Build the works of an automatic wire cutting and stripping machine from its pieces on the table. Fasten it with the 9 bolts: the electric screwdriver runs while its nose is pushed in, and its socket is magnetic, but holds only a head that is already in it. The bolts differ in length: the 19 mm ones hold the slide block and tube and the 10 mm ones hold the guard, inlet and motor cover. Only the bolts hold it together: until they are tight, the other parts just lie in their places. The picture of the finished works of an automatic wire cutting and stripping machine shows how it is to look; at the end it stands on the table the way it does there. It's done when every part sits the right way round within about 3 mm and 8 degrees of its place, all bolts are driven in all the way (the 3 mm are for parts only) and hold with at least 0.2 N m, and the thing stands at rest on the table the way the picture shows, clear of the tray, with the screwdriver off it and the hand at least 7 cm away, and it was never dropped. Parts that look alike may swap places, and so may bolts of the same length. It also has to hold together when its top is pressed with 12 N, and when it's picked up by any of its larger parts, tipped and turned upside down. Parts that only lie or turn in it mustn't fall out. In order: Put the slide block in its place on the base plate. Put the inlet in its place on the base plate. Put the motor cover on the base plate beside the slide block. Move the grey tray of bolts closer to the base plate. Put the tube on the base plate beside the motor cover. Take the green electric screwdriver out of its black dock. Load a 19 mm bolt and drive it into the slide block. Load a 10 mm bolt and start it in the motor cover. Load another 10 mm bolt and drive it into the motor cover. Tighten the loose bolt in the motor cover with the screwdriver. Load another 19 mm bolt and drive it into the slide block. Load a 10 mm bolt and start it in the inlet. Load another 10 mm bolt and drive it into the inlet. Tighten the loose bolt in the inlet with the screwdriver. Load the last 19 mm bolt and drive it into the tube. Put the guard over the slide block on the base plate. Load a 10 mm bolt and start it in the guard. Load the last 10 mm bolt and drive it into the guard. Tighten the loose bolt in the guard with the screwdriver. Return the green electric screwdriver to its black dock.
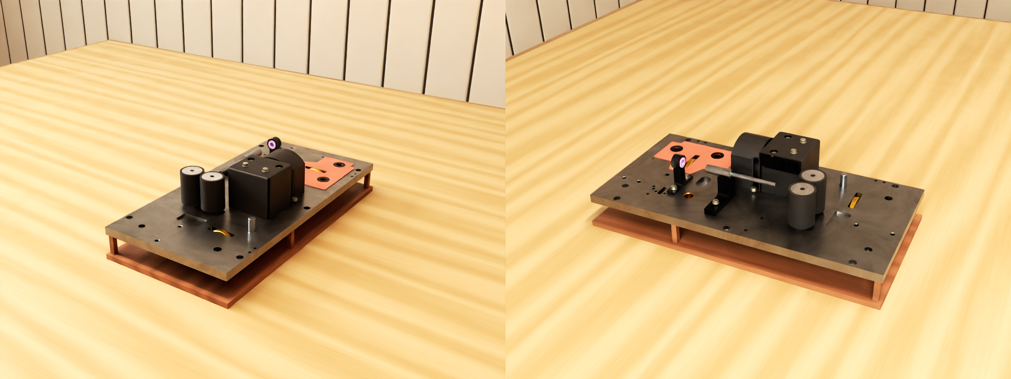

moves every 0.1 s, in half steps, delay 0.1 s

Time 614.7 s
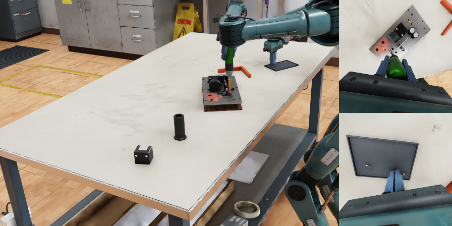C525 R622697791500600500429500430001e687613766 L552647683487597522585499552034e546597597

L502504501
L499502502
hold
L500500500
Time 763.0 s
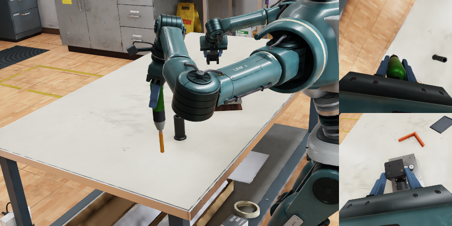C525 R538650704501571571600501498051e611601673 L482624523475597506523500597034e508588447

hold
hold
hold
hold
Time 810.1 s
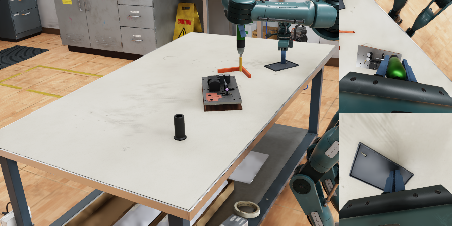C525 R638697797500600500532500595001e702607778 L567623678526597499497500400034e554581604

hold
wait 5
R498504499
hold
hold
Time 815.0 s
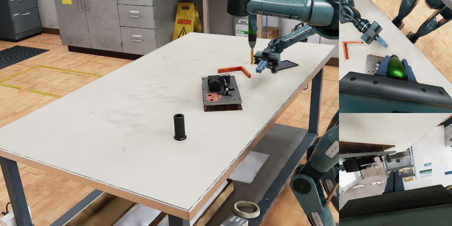C525 R586671703448520417584500446001e683634766 L586623699526597498496499400034e556578625

L543518541
R503500499 L525522528
L511516513
L502504504
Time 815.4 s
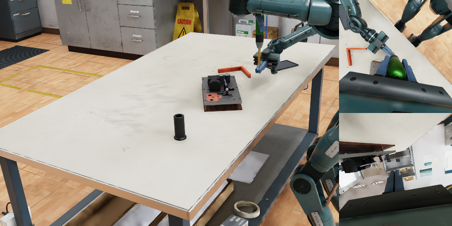C525 R587671703448520417584500446001e684634766 L591627704526597499496500400034e559580632

hold
hold
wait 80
L498500499
L490508497
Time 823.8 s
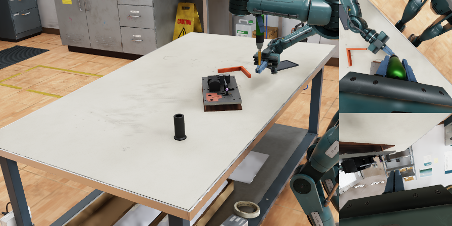C525 R587671703448520417585500447001e684634766 L591627704526597499496500400034e558580632

L487514495
L491510495
L497504498
L499502502
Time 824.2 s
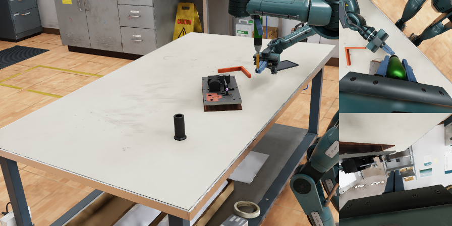C525 R587671703448520417585500447001e684634766 L589629703526597499496500400034e558582631

L498500503
R500498500 L498498499
hold
L501496494
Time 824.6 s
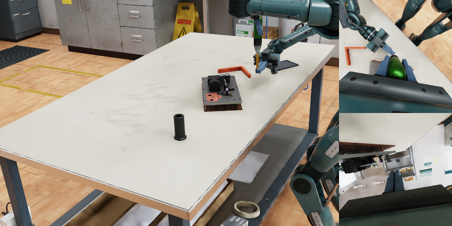C525 R587671703448521417585500447001e683634766 L589630703526597499496500400034e558582631

hold
L504498498
hold
L504498500
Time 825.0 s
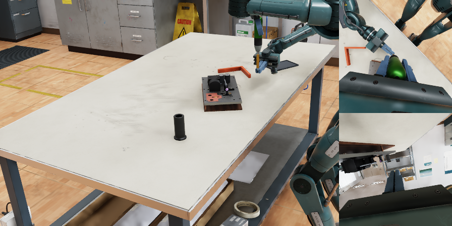C525 R587671703448520417585500447001e684634766 L589629703526597499496500400034e558582631

L502498501
L500498504
L498498503500508500500
L498500499500526500500
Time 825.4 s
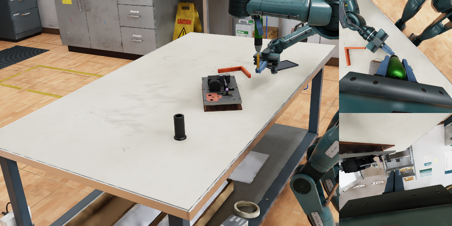C525 R587671703448520417584500446001e684634766 L589629703526597498494499400034e558582632

L499500497500540500500
L499498497500544500500
L499496497502546501500
L498496496503546499500
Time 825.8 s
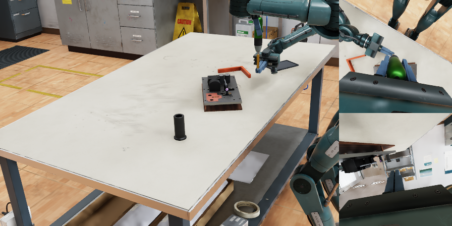C525 R587671703448520417584500446001e684634766 L589630703524597490462499407034e559582635

L498496496502546501500
L498496496502546501500
L497496498502536501500
L498496499500510500500
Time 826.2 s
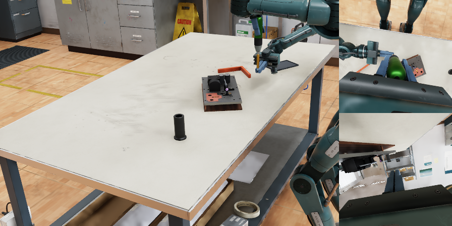C525 R587671703447520417584500446001e684634766 L588630702520597483435500424034e561582638

L499498502500484500500
L501496503502462501500
L502498504502448501500
L502498504500444500500
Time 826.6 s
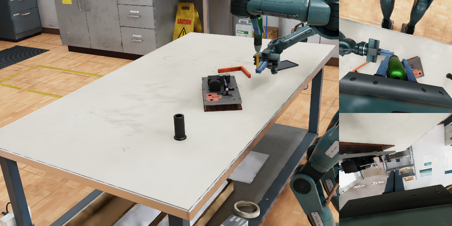C525 R587671703448520417585500447001e684634766 L589629702523597490460500408034e560582636

L501500505498446499500
L501498505498446499500
L500498504500444500500
L501498503500444500500
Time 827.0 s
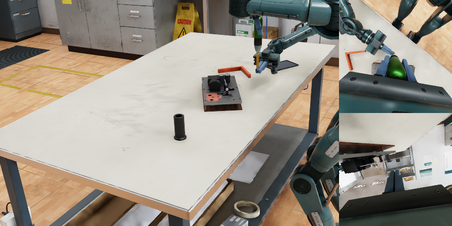C525 R587671703448520417585500447001e684634766 L589629704526597498495500400034e558582631

L498500503500446500500
L498500503500446500500
L498498503500446500500
L498498503500448500500
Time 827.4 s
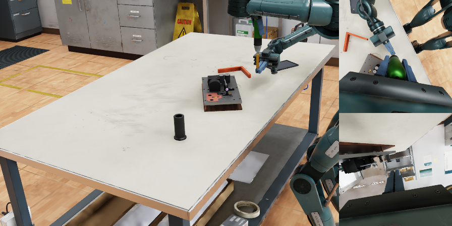C525 R587671703448521417585500447001e684634766 L589630704524597509536500407034e557581627

L499498502500458500500
L502500501500482500500
L502500501500500500500
hold
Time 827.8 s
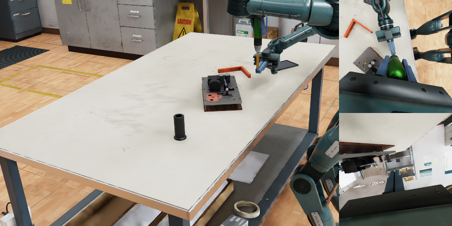C525 R587671703448521417584500447001e684634766 L589630705522597513551500414034e556580625

L500500500500502500500
hold
R500498500
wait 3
L500498500
L500496500
L500494500
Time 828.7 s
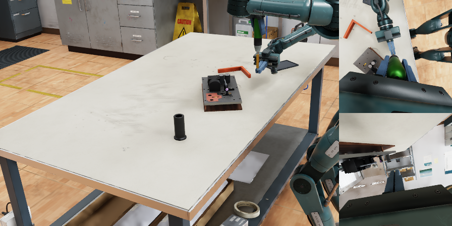C525 R587671703448521417585500447001e683634766 L589629705522597513551500414034e556580625

hold
hold
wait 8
L500496500
L500494500
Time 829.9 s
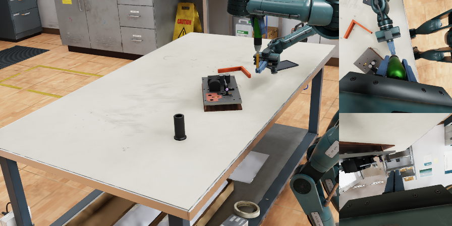C525 R587671703448520417585500447001e684634766 L589629705522597513551500414034e556579625

hold
hold
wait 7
L500500500
L500502500
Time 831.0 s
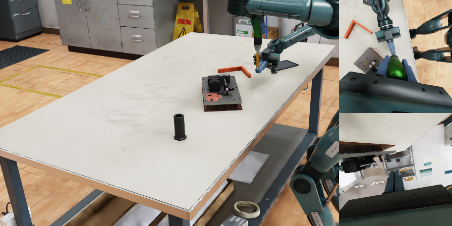C525 R587671703448520417585500447001e684634766 L589629705522597513551500414034e556579626

L500502500
L501500498
hold
L500498496
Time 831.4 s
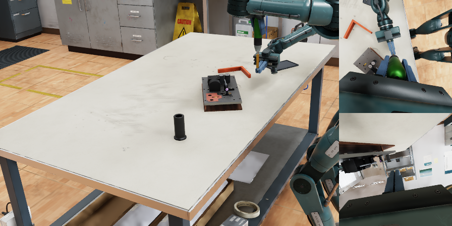C525 R587671703448520417585500447001e684634766 L589629705522597513551500414034e556580625

L501498494
L503498495
L504498500
hold
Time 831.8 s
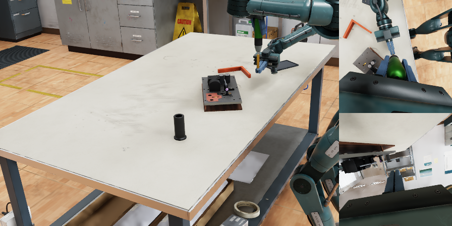C525 R587671703448521417585500447001e684634766 L589629704522597513551500414034e556580625

L502498504
L500498504
L498498503500508500500
L498500499500526500500
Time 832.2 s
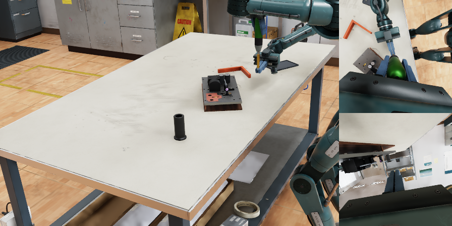C525 R587671703448521417585500447001e684634766 L589629705523597512549499413034e556580626

L499500495500540500500
L499498495500550500500
L500498496500554500500
L500498496499554502500
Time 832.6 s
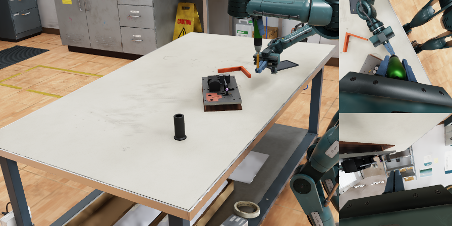C525 R587671703448520417584500446001e684634766 L589630704526597503515499401034e557581629

L500498496502554501500
L499498495502556501500
L499496495502556501500
L499496495500554500500
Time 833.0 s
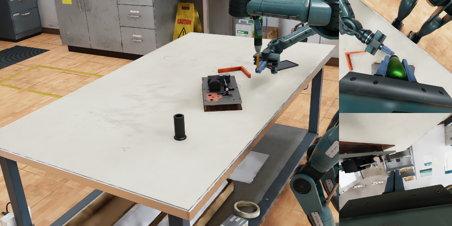C525 R587671703448520417584500446001e684634766 L589630702525597492469500405034e559582633

L498498496501554503500
L498498496501556503500
L498498496502552501500
L497498498500540500500
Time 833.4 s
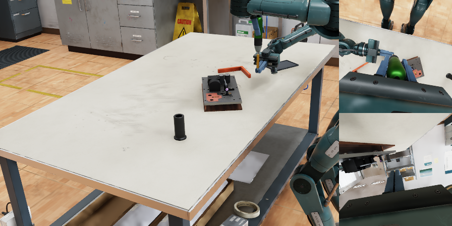C525 R587671703447520417584500446001e684634766 L589630702520597484438500422034e560583638

L498498499
L502498501502488501500
L501498503502462501500
L501498505502450501500
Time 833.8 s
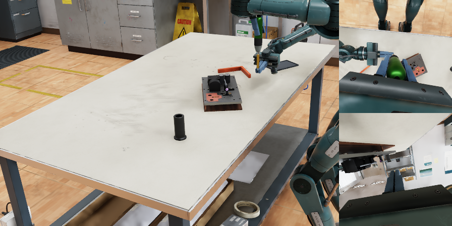C525 R587671703448520417584500446001e684634766 L589630702522597486446500416034e560583637

L501498505501446503500
L501498505501444503500
L501498505502446501500
L501498505502450501500
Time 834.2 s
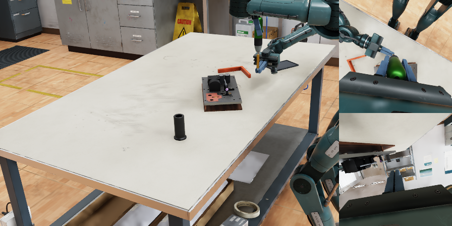C525 R587671703448521417584500446001e684634766 L589630703525597494479500402034e559583633

L502498504502462501500
L501498503
L499498502500500500500
hold
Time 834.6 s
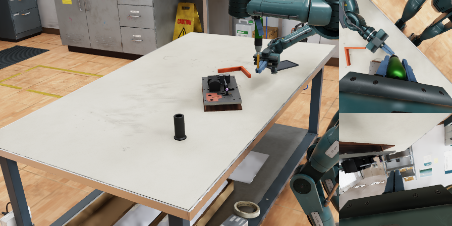C525 R587671703448520417584500447001e684634766 L589630703526597498495499400034e558582632

L500498500502502501500
hold
L500498500
hold
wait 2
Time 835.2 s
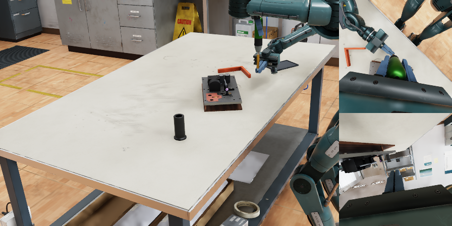C525 R587671703448520417584500446001e684634766 L589630703525597498494500400034e558582632

hold
hold
L500496500
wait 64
R500502500500500500514
R500502500500500500508
hold
hold
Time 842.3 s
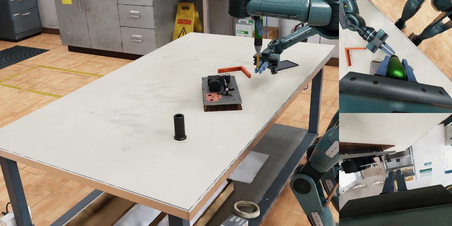C525 R587671703448520417584500446009e684634766 L589630703525597499494500400034e558582631

R502498504 L498494499
R511494520 L498480499
R521492540503502495503 L493466500500496500500
R526494559511502485500 L480460502499484502500
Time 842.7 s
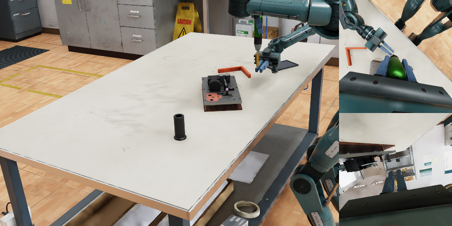C525 R589670707447522418584499446012e686631768 L589626703525597499496500400034e558580631

R530500572518504476503 L460462505499470502500
R536506585526506467500 L433470512499454502500
R539512596530508460500 L415484516500446504500
R535512603532510456500 L408498519500442504500
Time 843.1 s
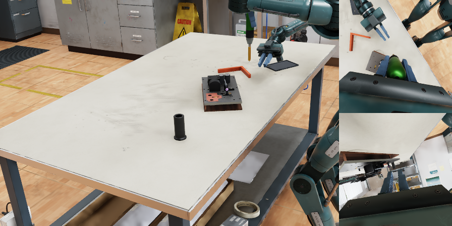C525 R596672726452548426580490441015e691616776 L576620706523597506527499404034e558577628

R533512604534512457504 L414510518501444503500
R532512606535514458500 L423516514502452501500
R532514606535514458500 L433518512503458499500
R531518610537516459500 L435520513501456498500
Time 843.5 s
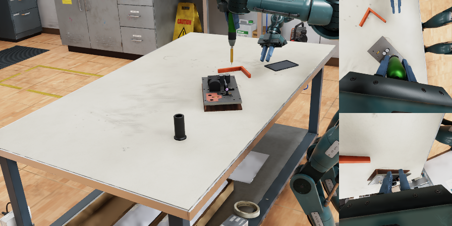C525 R604675752468581450568483428019e692604779 L557624710518597515564500423034e557578627

R533522611539520460505 L435524513501456498500
R534524614541522461500e479470504 L438530511503460499500
R532524608541520464500 L448534507503466499500
R528524597542520467500 L467534502501480498500
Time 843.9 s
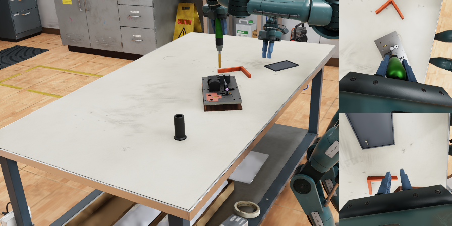C525 R611680776487597482551490414024e688598780 L544631712515597521583500444034e557582628

R523528580537518471500 L488530500501492498500
R517530556528512479500 L497516501
R510526531519508488505 L500502500
R505516512
